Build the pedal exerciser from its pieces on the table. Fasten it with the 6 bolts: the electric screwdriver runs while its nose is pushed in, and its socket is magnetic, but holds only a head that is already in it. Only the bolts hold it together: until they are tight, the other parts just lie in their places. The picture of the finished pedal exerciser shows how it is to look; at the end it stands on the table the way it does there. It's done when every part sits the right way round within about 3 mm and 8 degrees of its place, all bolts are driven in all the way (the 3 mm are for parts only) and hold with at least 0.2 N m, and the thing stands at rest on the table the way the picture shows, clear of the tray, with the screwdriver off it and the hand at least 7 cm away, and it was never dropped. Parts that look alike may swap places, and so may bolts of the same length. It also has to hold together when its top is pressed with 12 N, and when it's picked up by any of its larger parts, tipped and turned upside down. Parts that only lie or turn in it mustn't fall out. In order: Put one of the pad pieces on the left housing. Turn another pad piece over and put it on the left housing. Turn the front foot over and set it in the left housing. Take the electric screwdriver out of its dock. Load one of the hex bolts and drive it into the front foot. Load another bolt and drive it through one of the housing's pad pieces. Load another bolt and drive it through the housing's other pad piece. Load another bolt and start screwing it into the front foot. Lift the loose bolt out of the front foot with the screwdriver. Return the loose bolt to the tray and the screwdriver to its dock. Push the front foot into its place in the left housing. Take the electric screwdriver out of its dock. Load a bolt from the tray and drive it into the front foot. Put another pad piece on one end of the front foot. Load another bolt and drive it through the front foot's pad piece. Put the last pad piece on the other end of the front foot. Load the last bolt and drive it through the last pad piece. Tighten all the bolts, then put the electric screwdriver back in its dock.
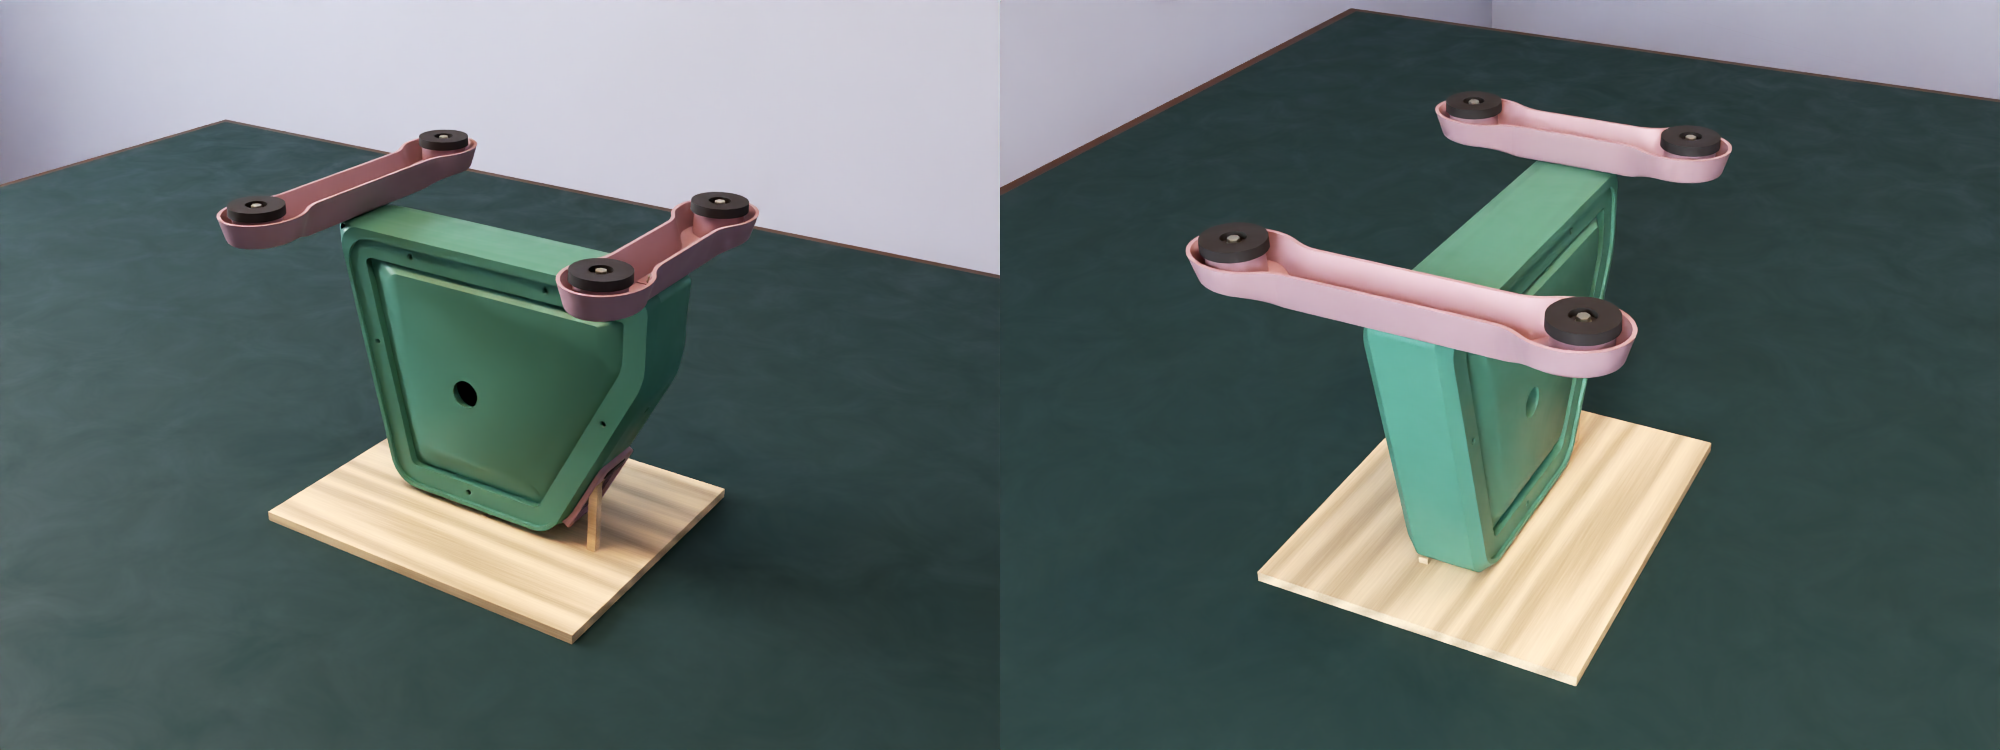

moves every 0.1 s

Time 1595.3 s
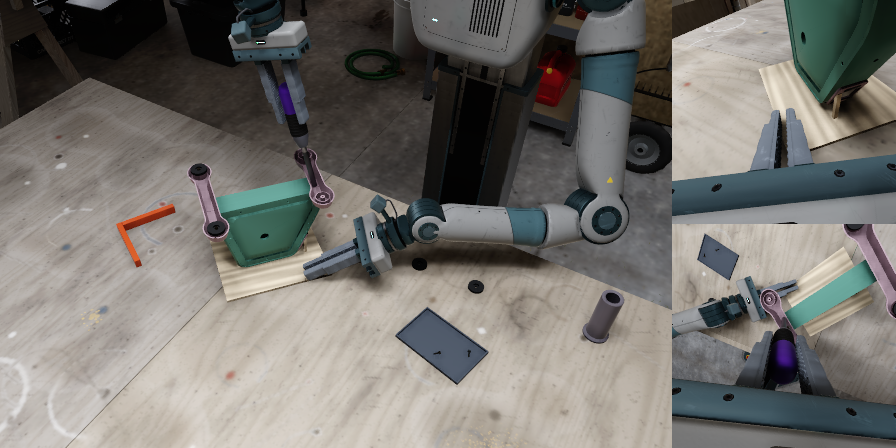C544 R483660487523597489411526537033e420607564 L487738462412545489488501599008e630707475

hold
hold
hold
hold
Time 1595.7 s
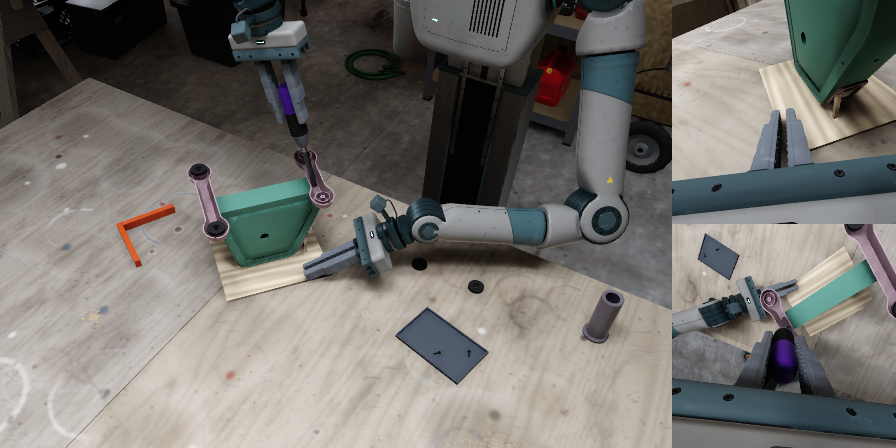C544 R483660487523597489411526537033e420607565 L487738462412546489488501599008e630707475

hold
hold
hold
hold
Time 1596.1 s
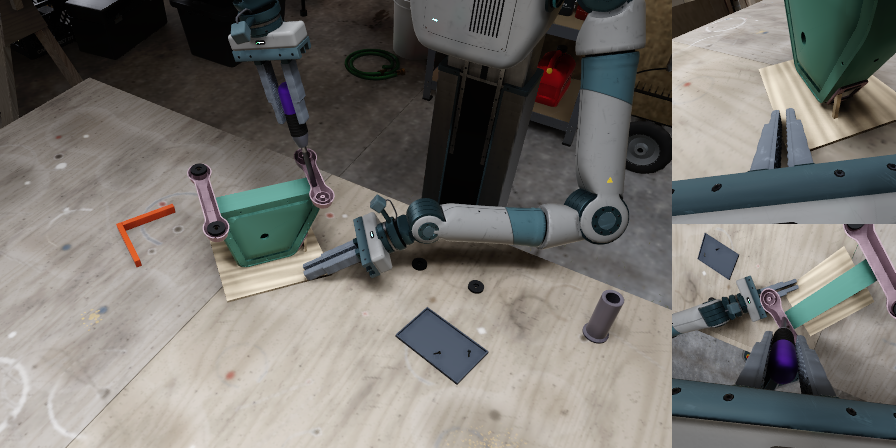C544 R483660487523597490411526537032e420607564 L487738462412545489488501599008e630707475

hold
R492504504499500497500
R491505505500500496500
R489505505
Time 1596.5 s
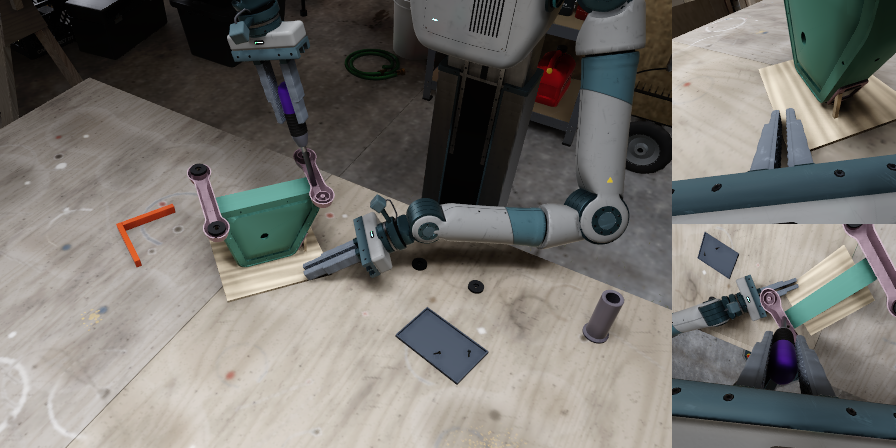C544 R482660487524596490411526537032e420607565 L487738463412545489488501599008e630707475

R489505505
R490505504500499497500
R490505504
hold
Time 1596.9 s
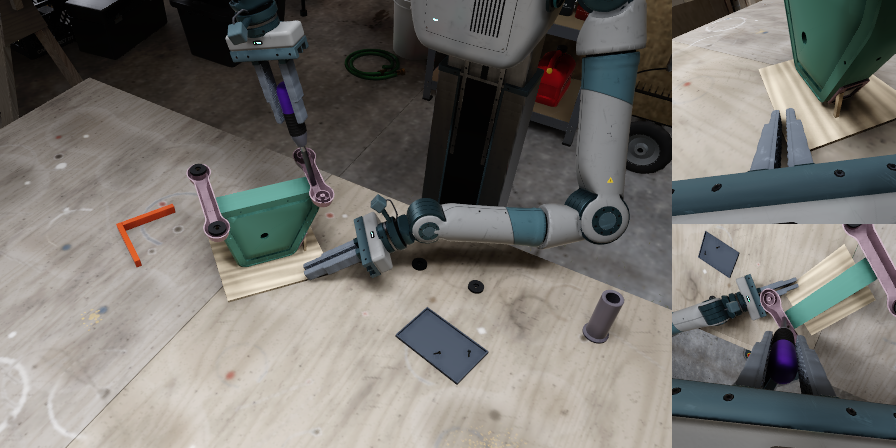C544 R482660487525596490411527537033e420608566 L487738463412546489488501599008e630707475

R491506504
R491505503
hold
hold
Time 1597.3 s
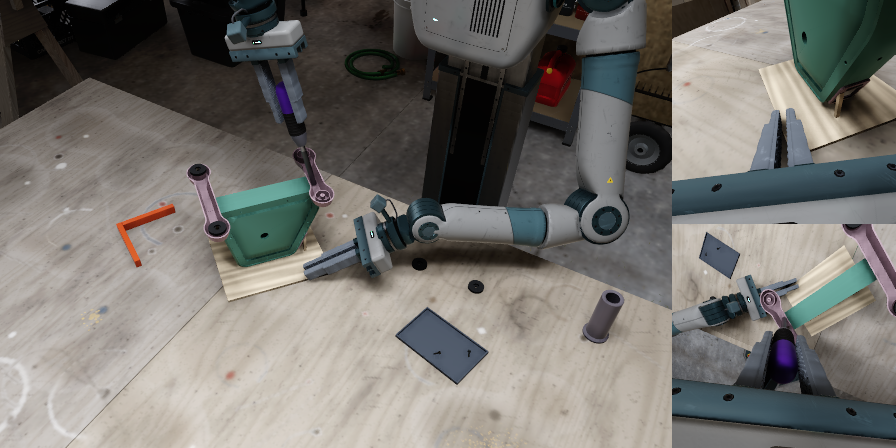C544 R482660487525596489411527537033e419608566 L487738463412546489488501599008e630707475

hold
hold
hold
hold
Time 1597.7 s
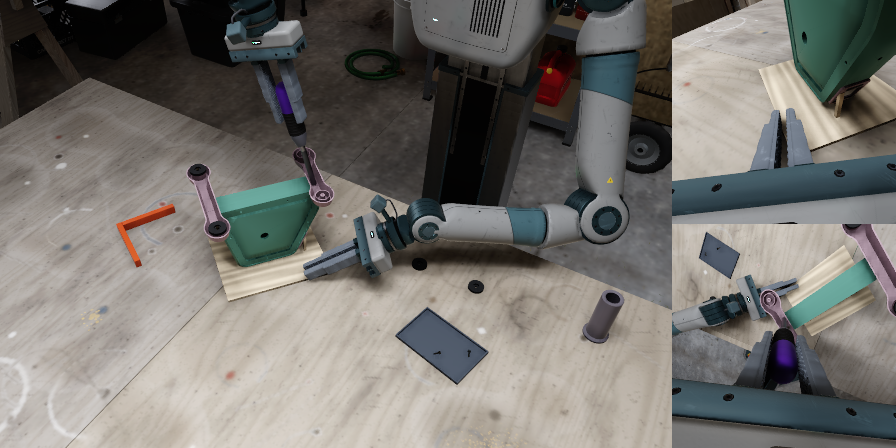C544 R482660487525596489411527537033e419608566 L487738463412546489488501599008e630707475

hold
R491505504500500497500
R490505504500500496500
hold
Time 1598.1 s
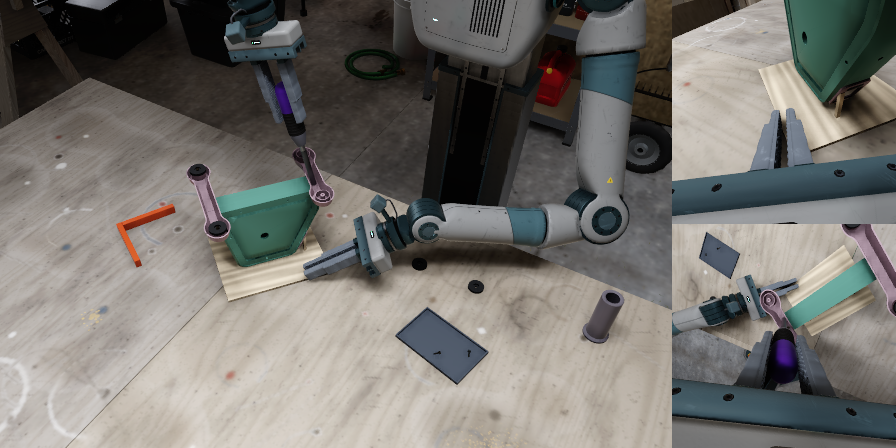C544 R481660488526596489411528537033e419608567 L487738463412546489488501599008e630707475

R490505504
R490505504
hold
hold
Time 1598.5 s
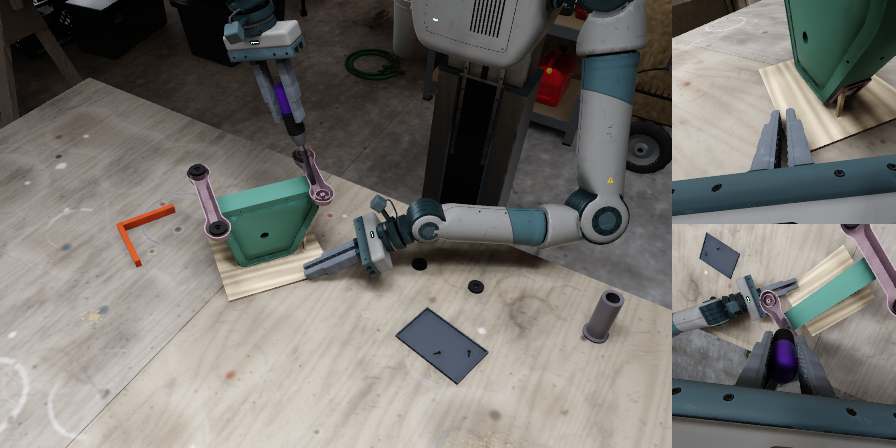C544 R481661488526596489412528537032e419608567 L487738463412546489488501599008e630707475

hold
hold
hold
hold
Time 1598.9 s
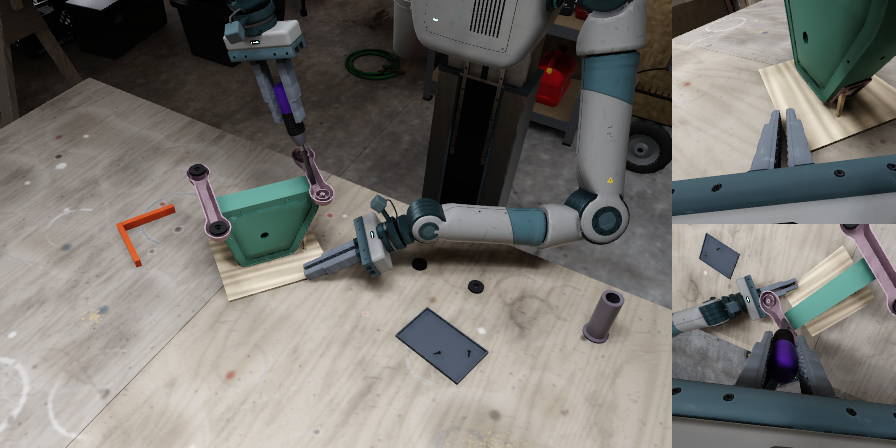C544 R481661488525596489411528537033e419608567 L487738463412546489488500599008e630707475

hold
hold
hold
hold
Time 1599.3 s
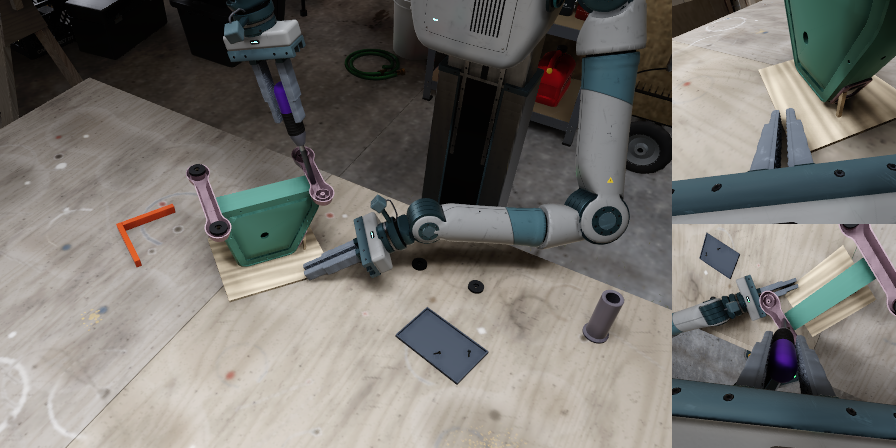C544 R481661488526596489412528537033e419608567 L487738463412546489488500599008e630707475

R491505503
R490506503499499495500
R489506503e497505513
R489507504 Le496500500
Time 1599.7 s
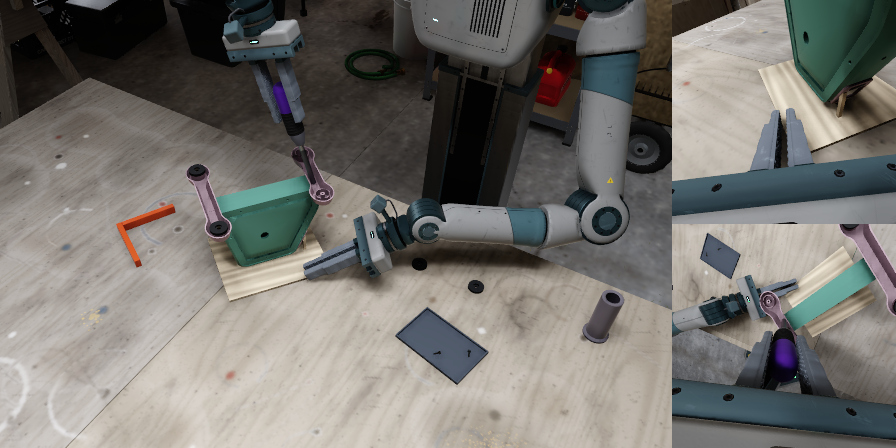C544 R481661488526596488411529537033e419608568 L487738463412546489488500599008e630707475

R488507504
hold
R489507503
hold
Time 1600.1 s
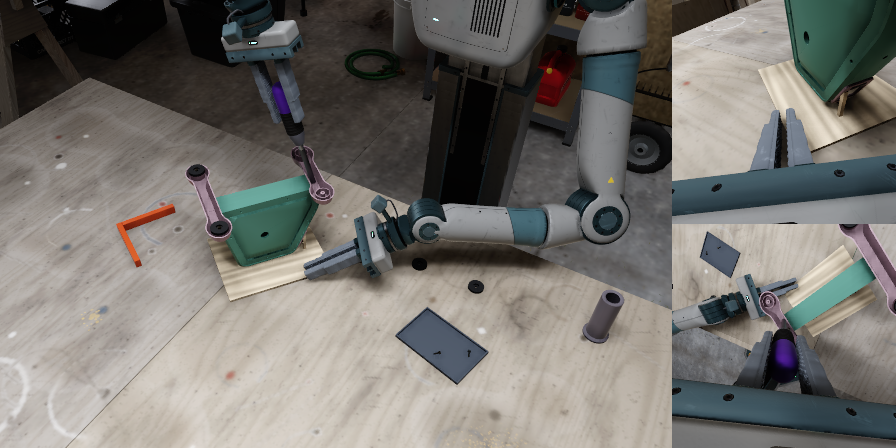C544 R481661488526596489411529536033e419607569 L487738463412546490488500599008e630707475

hold
hold
hold
hold
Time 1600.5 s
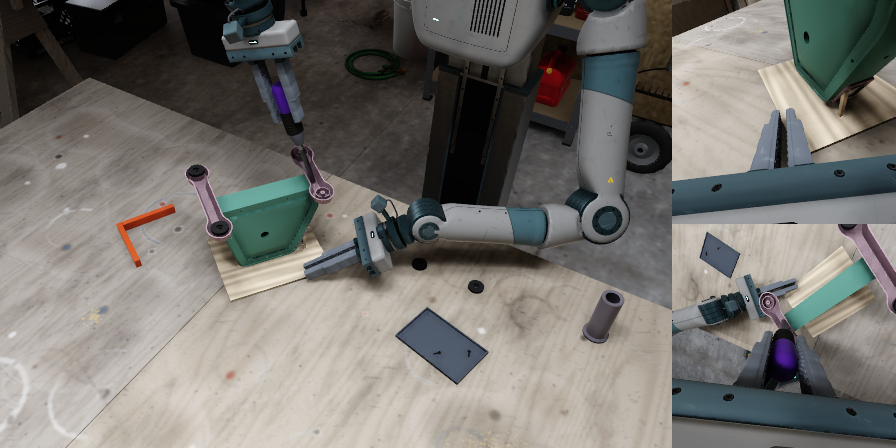C544 R480661488526596488411529536033e419607569 L487738463412546490488500599008e630707475

hold
hold
hold
hold
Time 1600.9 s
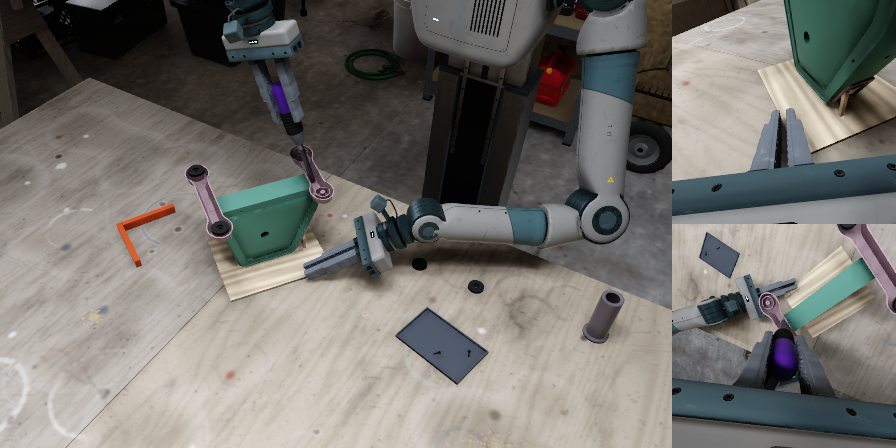C544 R480661489526596488411528536032e419607569 L487738463412546490488500599008e630707475

R491505501500500496500
R494504499501500498500
R497502498502500500500
R499500498502500502500
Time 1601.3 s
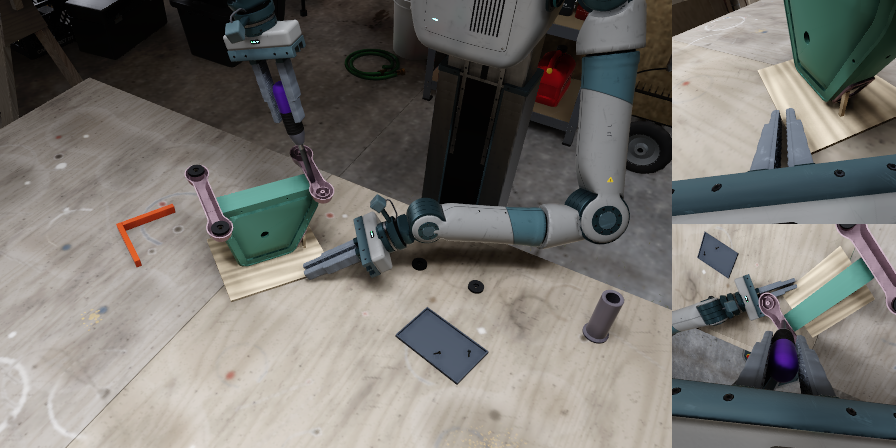C544 R481661488525596489411527537032e419607568 L487738463412546490488500599008e630707475

R502499497503500503500
R504499496504500504500
R507499494505500505500
R508499495504500506500
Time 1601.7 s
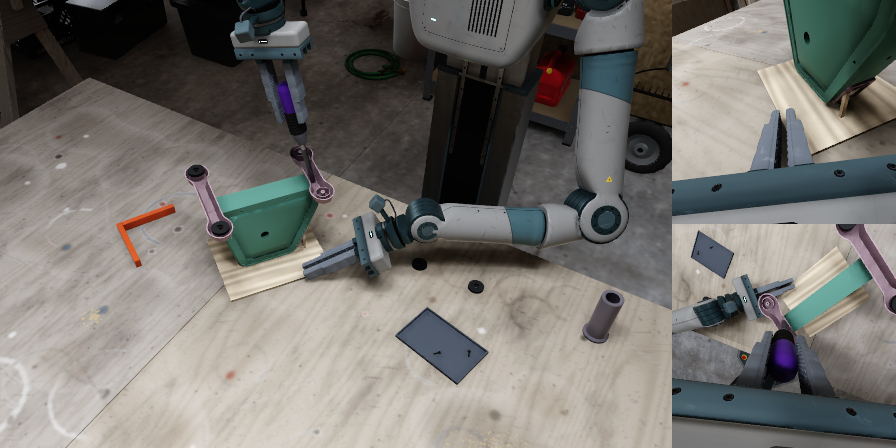C544 R483660487519598491410521538033e421605563 L486738463412546490488500599008e630707475

R509498495504500507500
R510499495504500507500
R511498495504500507500
R513498495504500507500
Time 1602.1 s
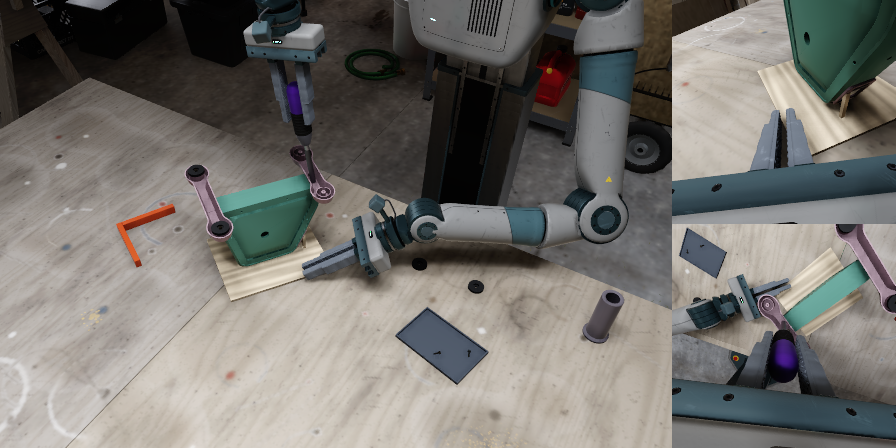C544 R486660486511599493409513539032e423601556 L486738463412546490488500599008e630707475

R513498495505499506500
R512498493505499505500
R511498492504500504500
R511498493504500504500
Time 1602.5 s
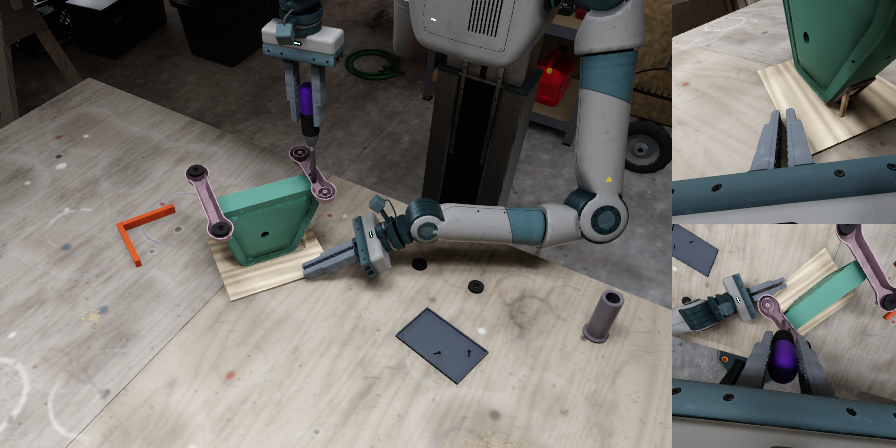C544 R489659485503600497408504538032e428597547 L486738463412546489488500599008e630707475

R510499494504500503500
R508499496502500502500
hold
R503501499
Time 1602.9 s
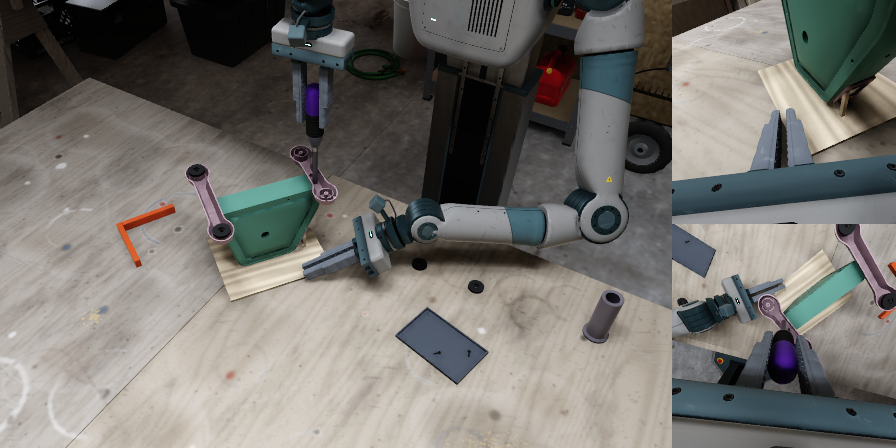C544 R491659483498600499408498538033e431595542 L486738463412546489488500599008e630707475

hold
hold
hold
hold
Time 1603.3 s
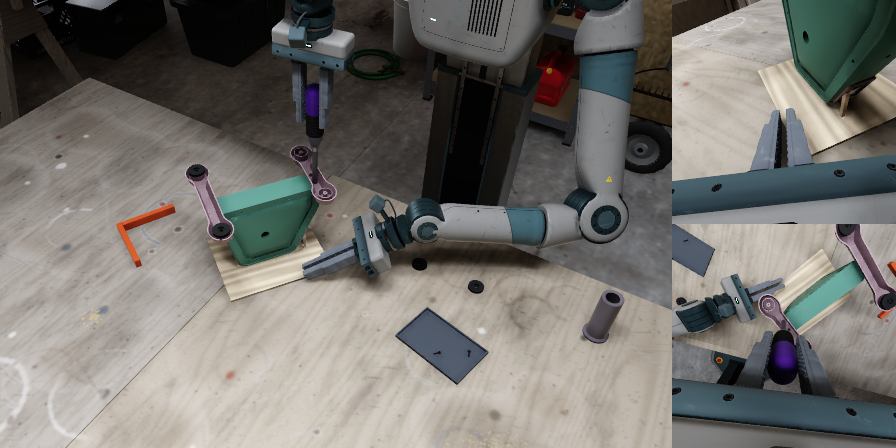C544 R492659483498600499408498538033e431595541 L486738463412546489488500599008e630707475

hold
R501501500
R501500500
hold
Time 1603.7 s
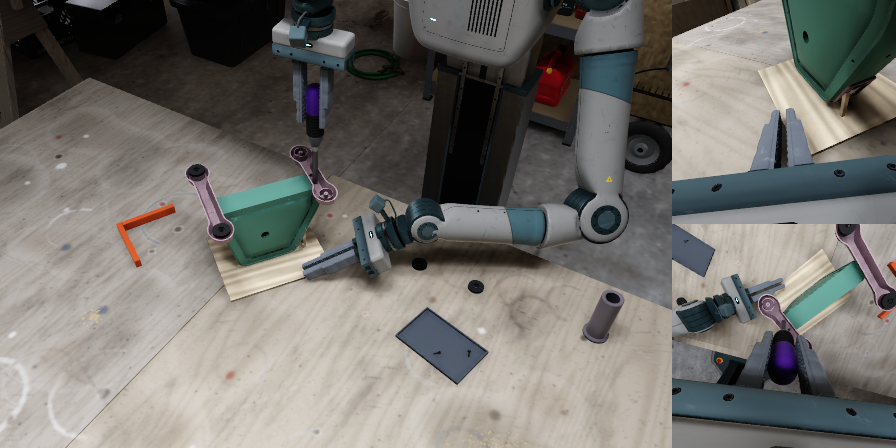C544 R492659483498600499408498538033e431595541 L486738463412546489488500599008e630707475

hold
hold
hold
hold
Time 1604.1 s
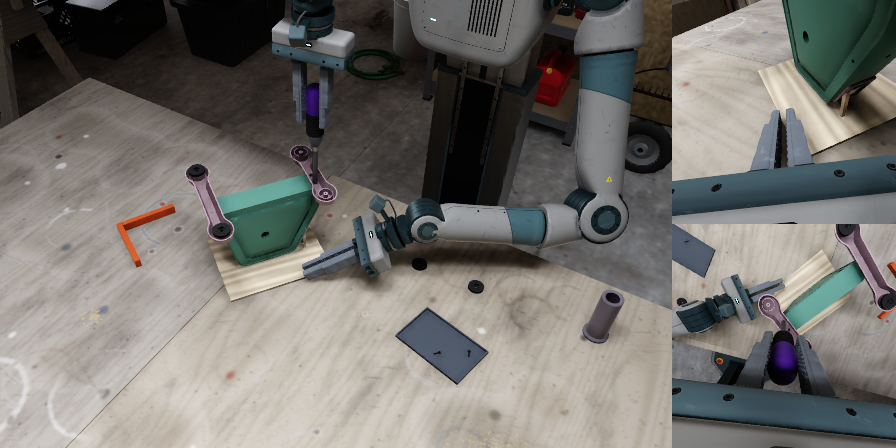C544 R492659483498600498408498538033e431595541 L486738463412546489488500599008e630707475

hold
hold
hold
hold
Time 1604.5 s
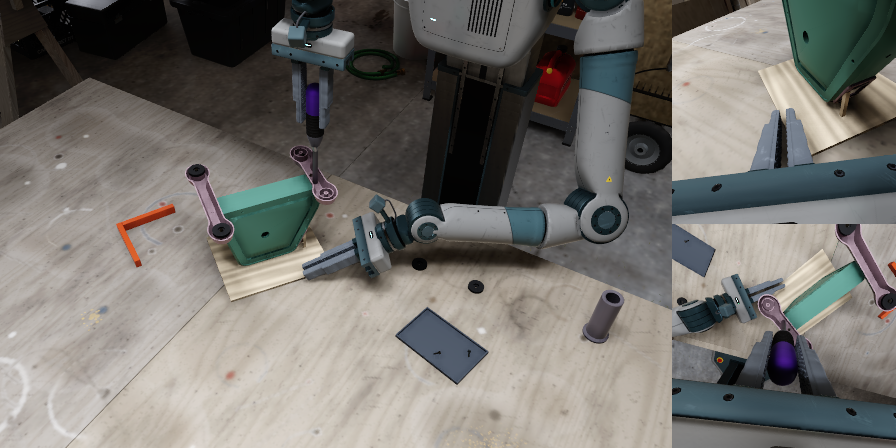C544 R491659483498600499408499538032e431595541 L486738463412546489488500599008e630707475

hold
hold
hold
hold
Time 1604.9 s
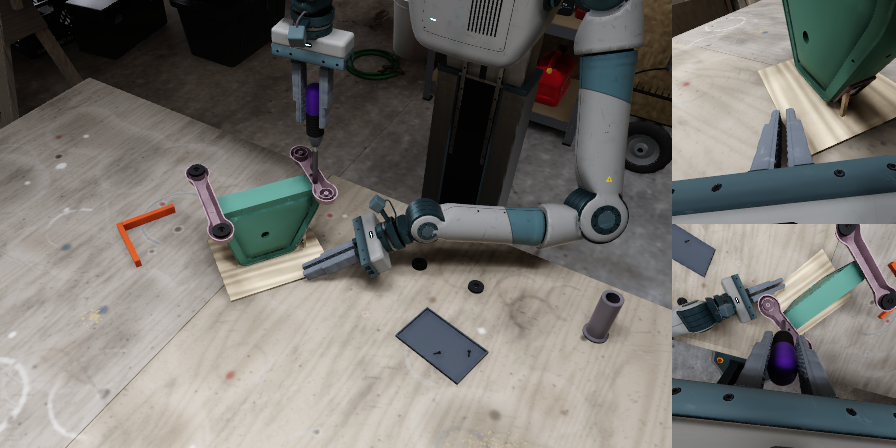C544 R491659483498600499408499538032e431595541 L486738463412546489488500599008e630707475

hold
hold
hold
R502501499
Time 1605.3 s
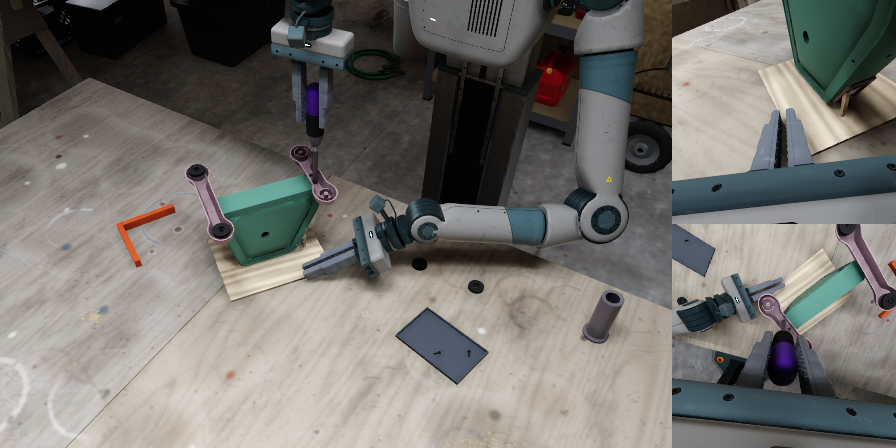C544 R491658483498600499408499538033e431595541 L486738463412546489488500599008e630707475

R502501499
hold
hold
R501501499
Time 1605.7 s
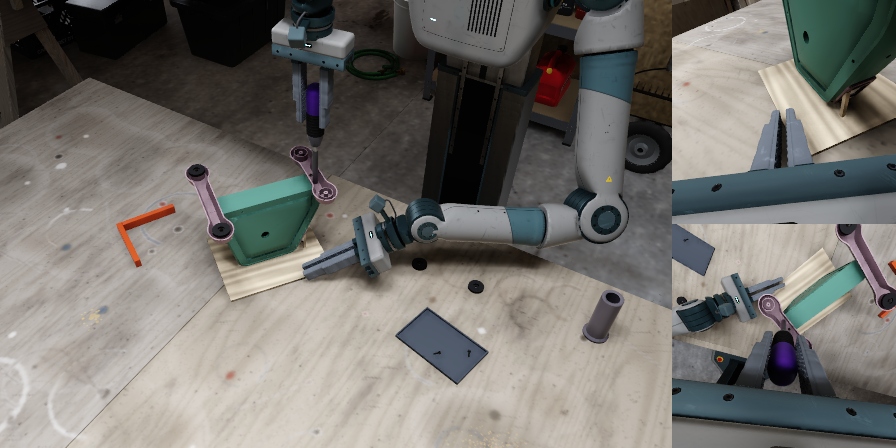C544 R492658483498600499408499538033e431595541 L486738463412546489488500599008e630707475

hold
R501501499
R501502499
R501501500
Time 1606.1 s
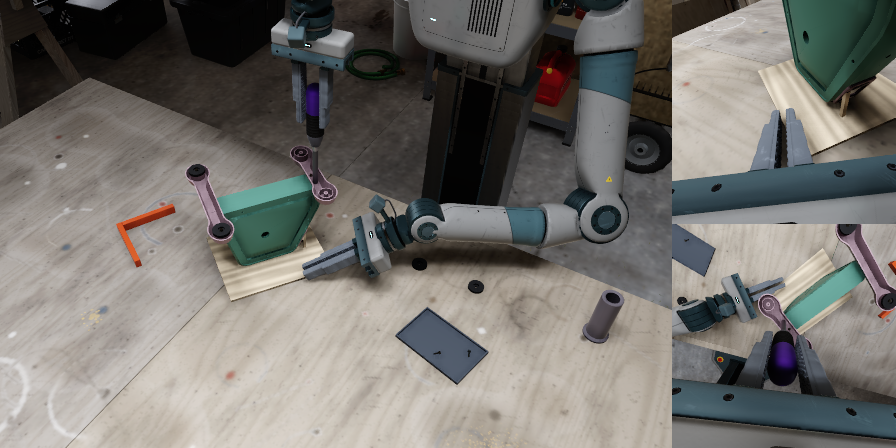C544 R491659483498600499408499538033e431596541 L486738463412546489488500599008e630707475

hold
hold
hold
hold
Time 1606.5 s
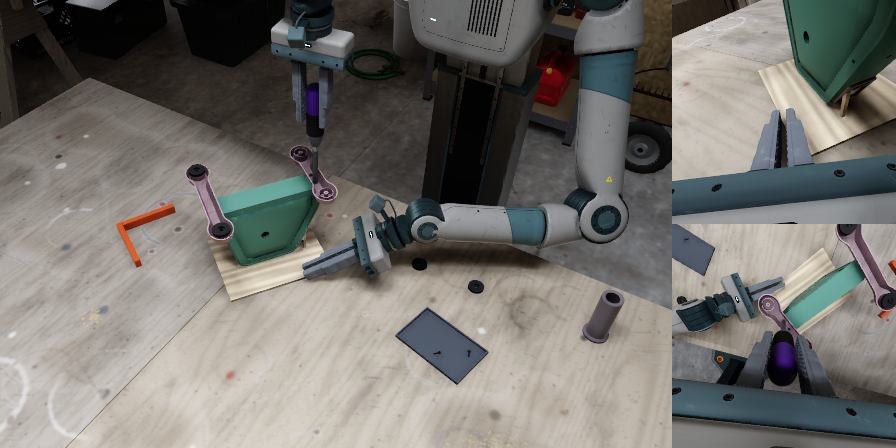C544 R491658483498600500408499538033e431595541 L486738463412546489488500599008e630707475

hold
hold
hold
R501501499
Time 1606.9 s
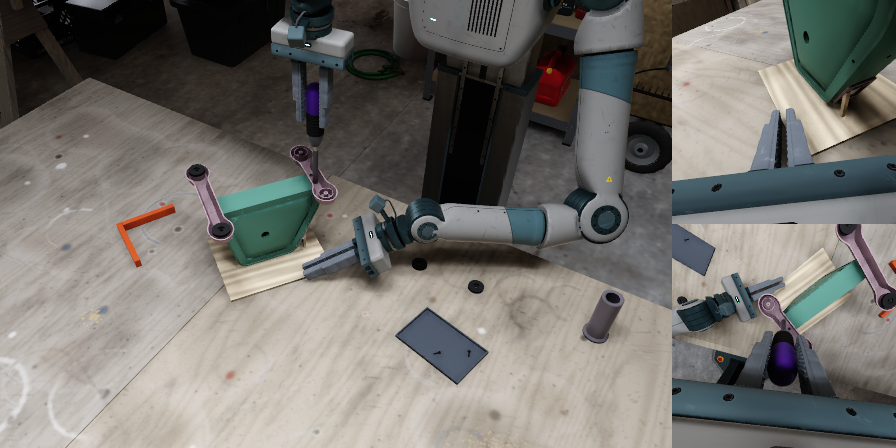C544 R492658483498600499408499538033e431595541 L486738463412546489488500599008e630707475

hold
hold
hold
hold
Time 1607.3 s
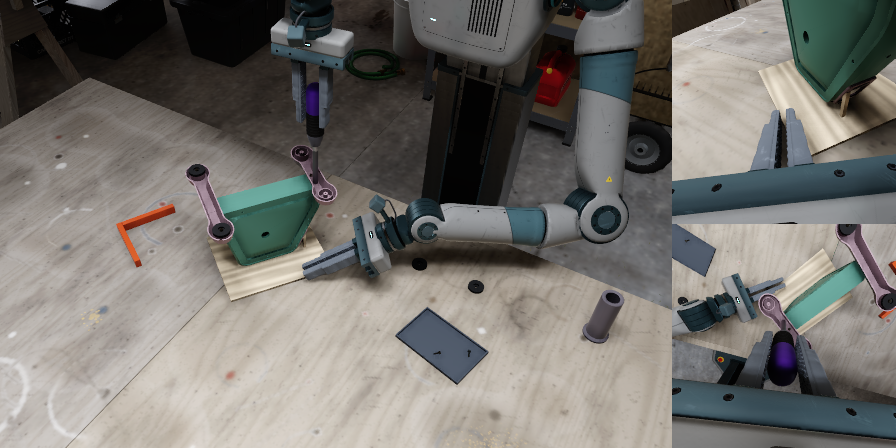C544 R491658483499600499408499538033e431596542 L486738462412546489488500599008e630707475

hold
hold
hold
hold
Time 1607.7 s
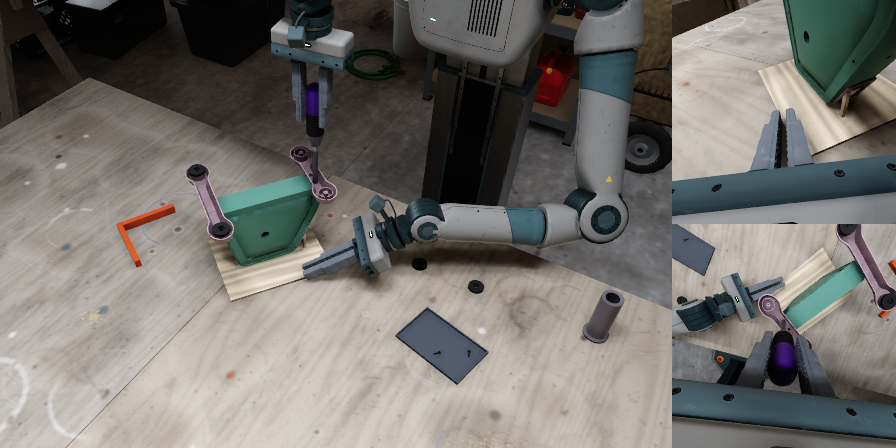C544 R491658483498600499408499538032e431595541 L486738463412546489488500599008e630707475

hold
hold
R502502499
R501501499
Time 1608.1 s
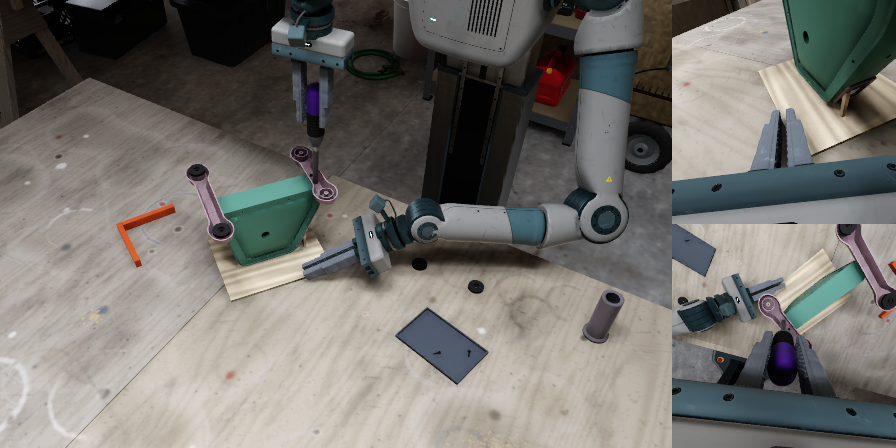C544 R492658483498600499408499538033e431595541 L486738462412546489488500599008e630707475

hold
hold
hold
hold
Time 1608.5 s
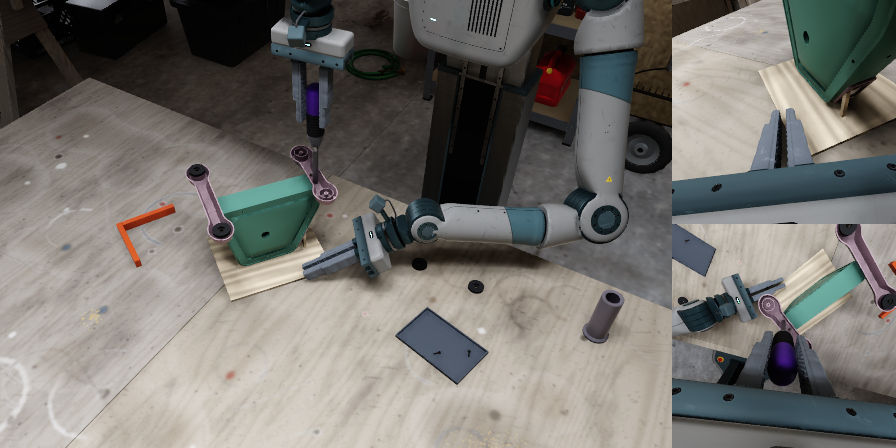C544 R492658483498600499408499538033e431595541 L486738462412546489488500599008e630707475

hold
hold
hold
hold
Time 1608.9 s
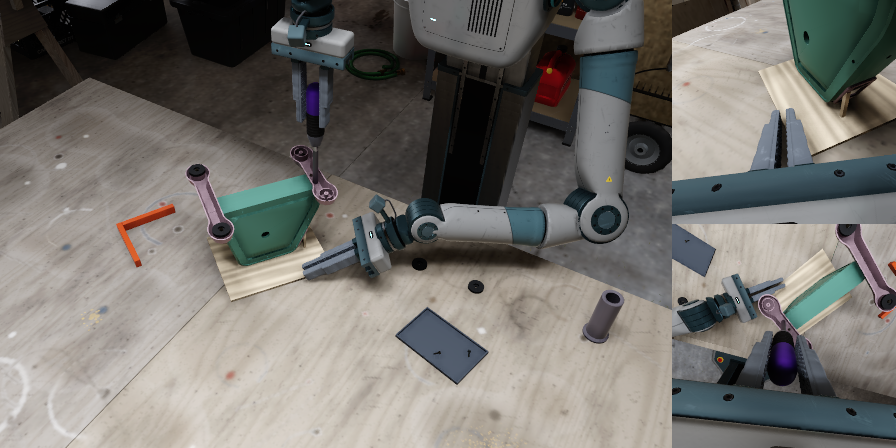C544 R492658483498600499408499538033e431595541 L486738462412546489488500599008e630707475

hold
hold
hold
hold
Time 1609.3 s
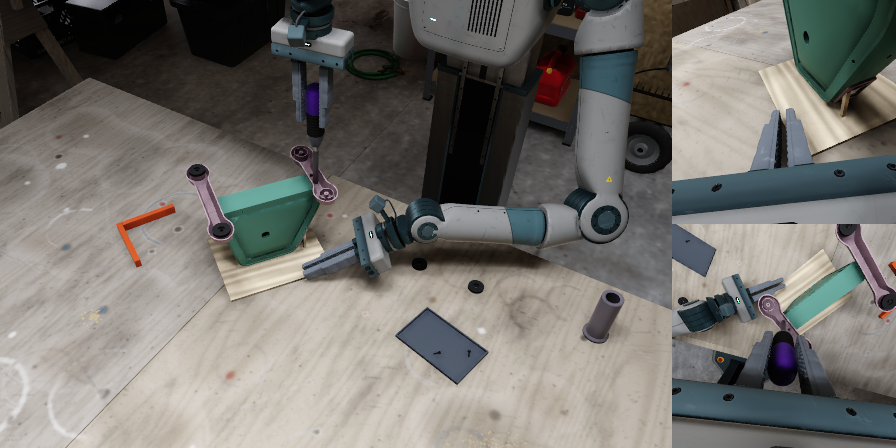C544 R492658483498600499408499538033e431595541 L486738462412546489488500599008e630707475

hold
hold
hold
hold
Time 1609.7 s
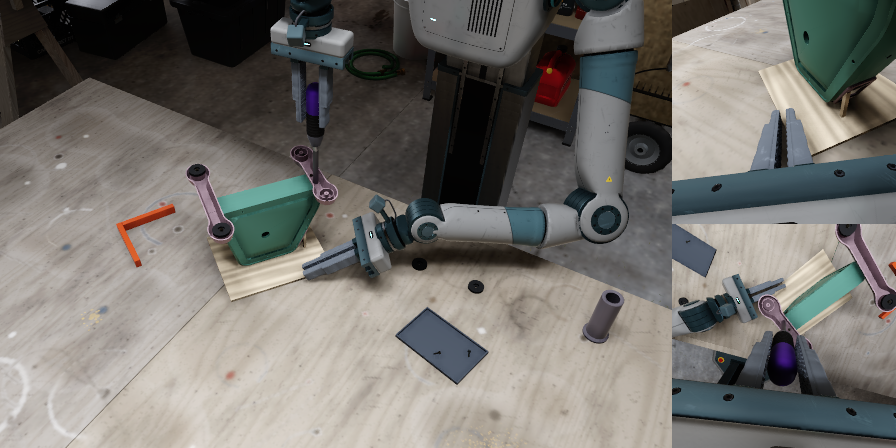C544 R491658483499600499408499538033e431595542 L486738462412546489488500599008e630707475

hold
hold
hold
hold
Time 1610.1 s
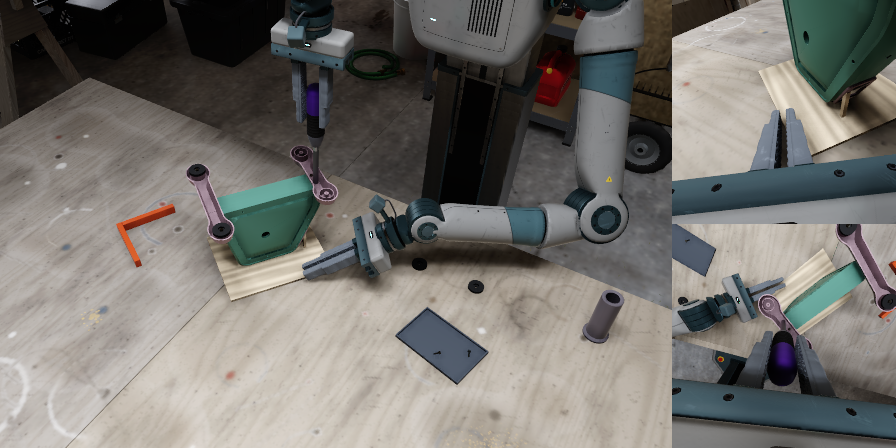C544 R491658483499600499408499538032e431595541 L486738462412546489488500599008e630707475

hold
hold
hold
hold
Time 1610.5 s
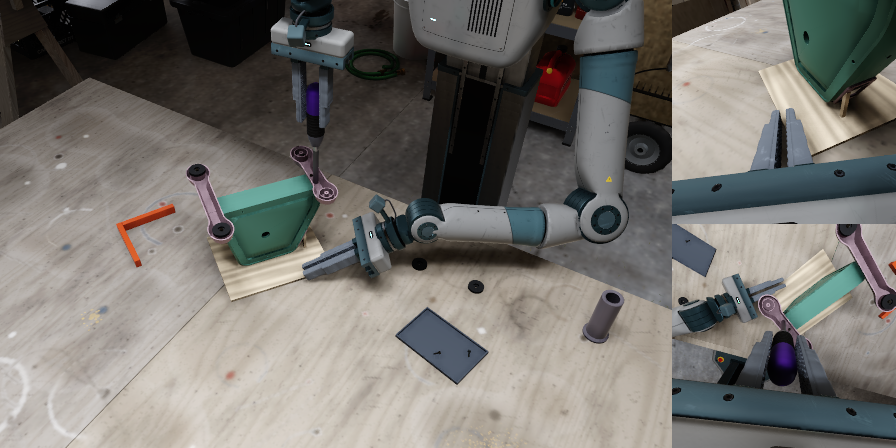C544 R492658483499600499408499538033e431595541 L486738462412546489488500599008e630707475

hold
hold
hold
hold
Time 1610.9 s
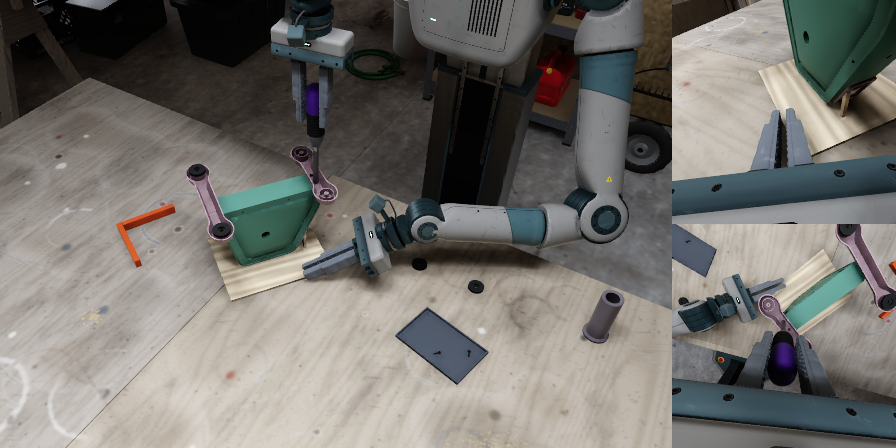C544 R491658483498600499408499538033e431595542 L486738462412546489488500599008e630707475

hold
hold
hold
hold
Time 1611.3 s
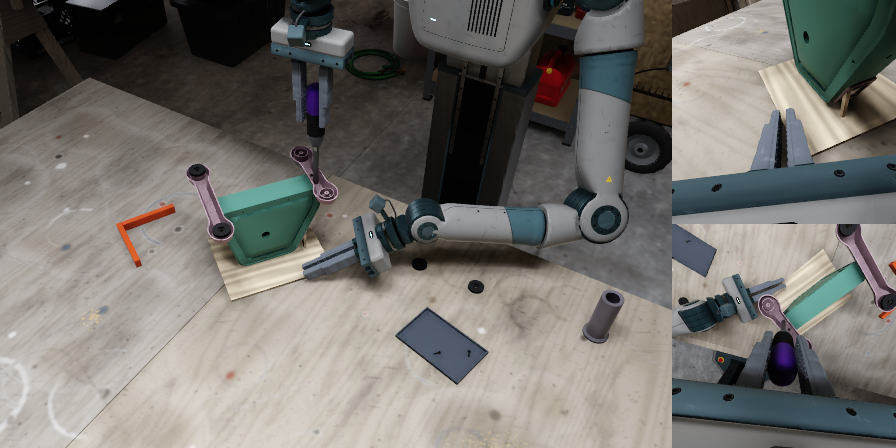C544 R492658483499600499408499538032e431595542 L486738462412546489488500599008e630707475

hold
hold
hold
hold
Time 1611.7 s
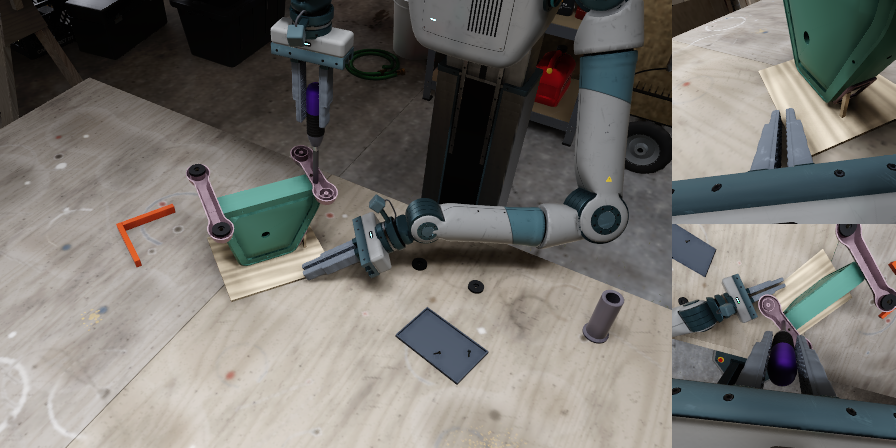C544 R492658483499600499408499538033e431595542 L486738462412546489488500599008e630707475

R502503499
hold
R502502500
hold
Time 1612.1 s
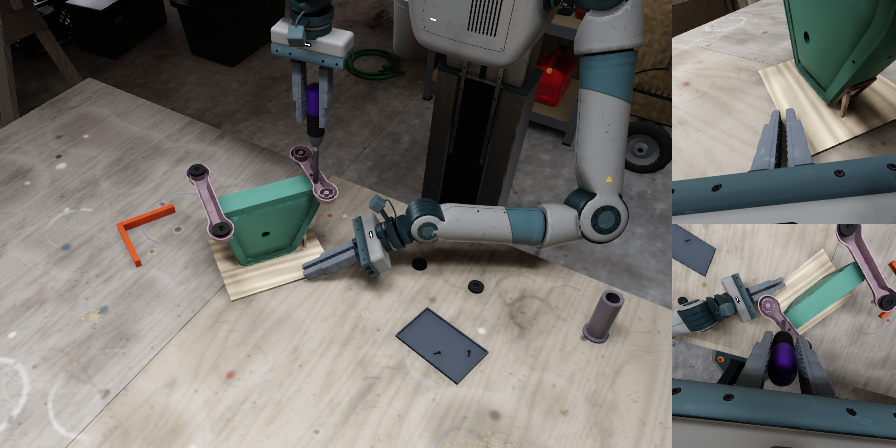C544 R492658483499600499408499538033e431595541 L486738462412546489488500599008e630707475

hold
hold
hold
hold
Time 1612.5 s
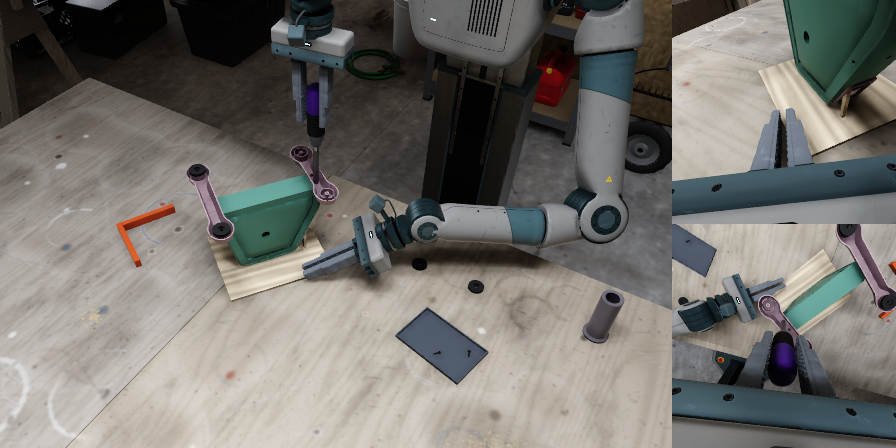C544 R492658483498600499408499538032e431595542 L486738462412546489488500599008e630707475

hold
hold
hold
hold
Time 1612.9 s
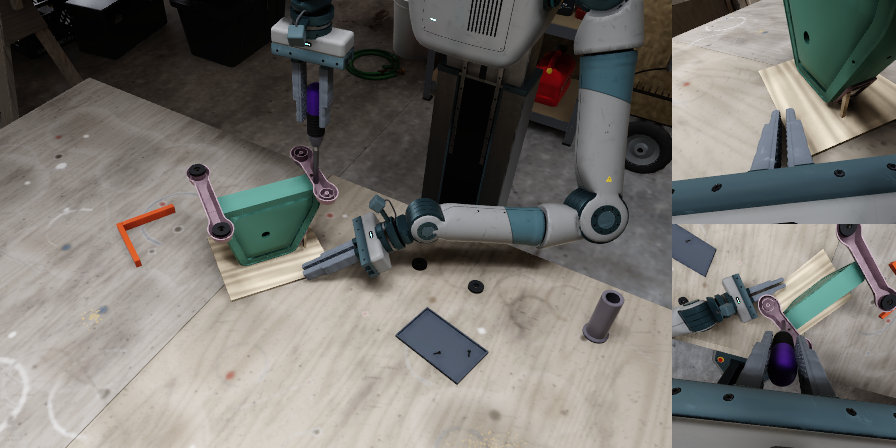C544 R492658483499600499408499538033e431595542 L486738462412546489488500599008e630707475

hold
hold
hold
hold
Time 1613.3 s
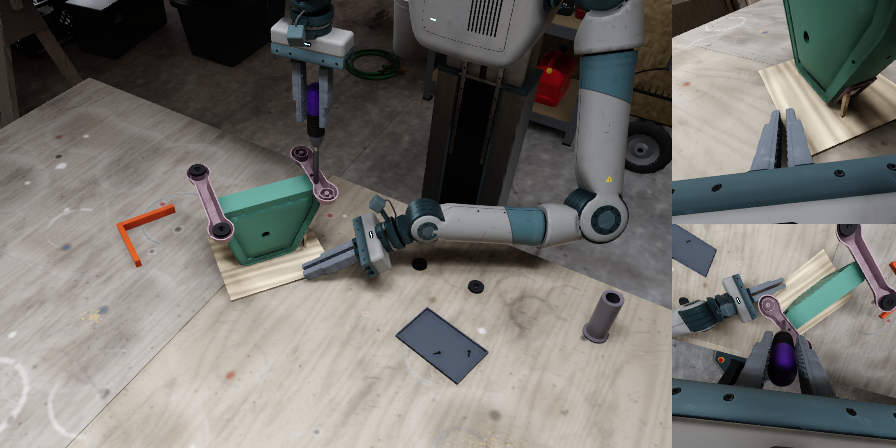C544 R492658483498600499408499538033e431596542 L486738462412546489488500599008e630707475

R501500500
R501498500
R501498499
hold
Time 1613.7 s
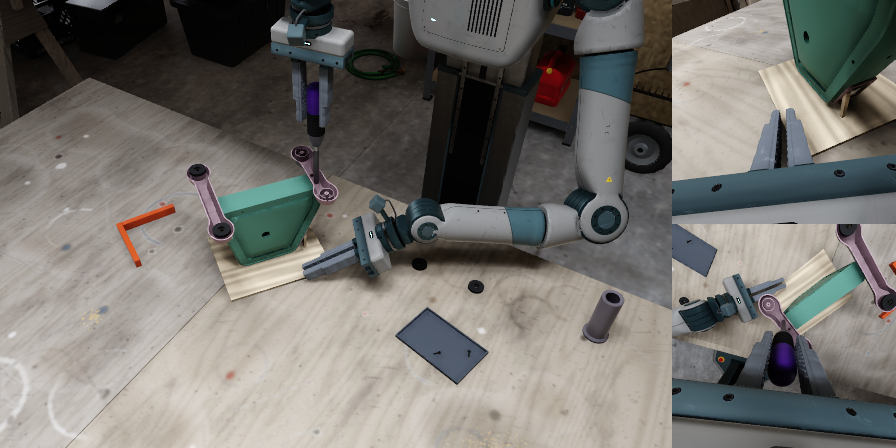C544 R492658483499600499408499538033e431595542 L486738462412546489488500599008e630707475

hold
hold
hold
R501500500
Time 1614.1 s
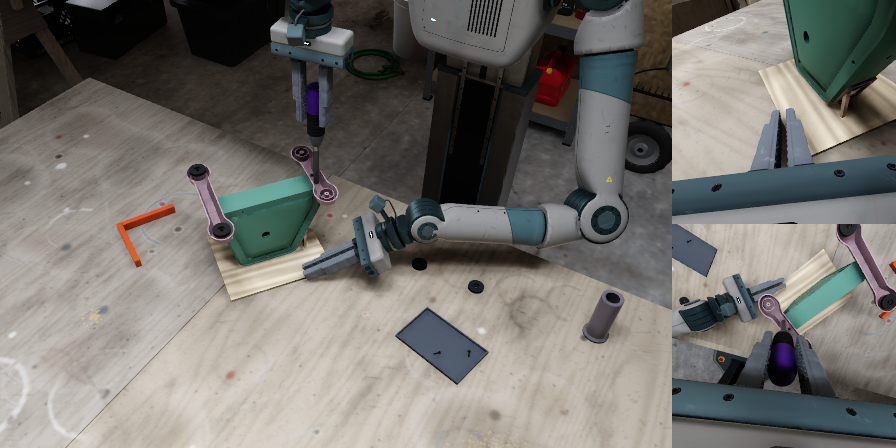C544 R492658483499600499408500538032e431595542 L486738462412546489488500599008e630707475

R501499500
hold
hold
hold
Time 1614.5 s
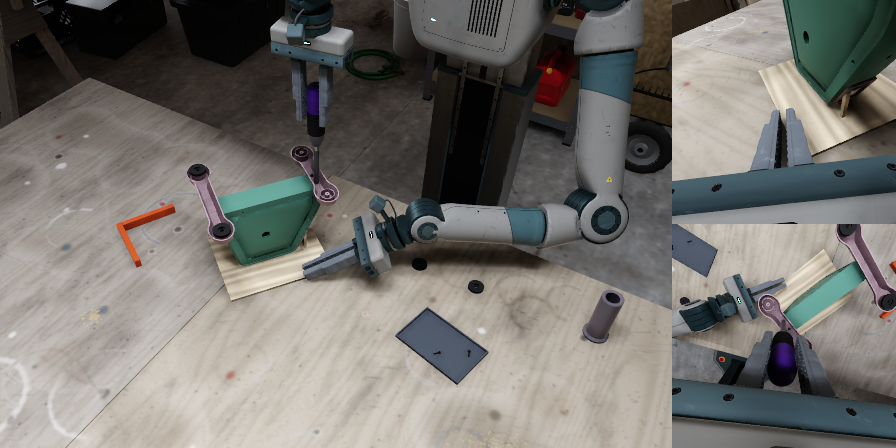C544 R492658483499600499408500538033e431595542 L486738462412546489488500599008e630707475

hold
R500500499
R500502500
R500503500
